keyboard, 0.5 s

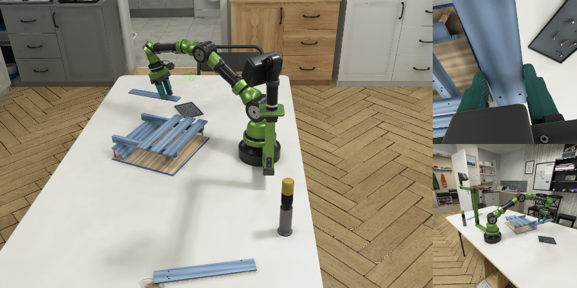R -255 834 1811, 25 96 -11, 42 0 91, 43. Camera 971, -2 52 85, 100 3 0

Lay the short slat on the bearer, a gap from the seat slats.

> a29 r3 s46 q32 x10
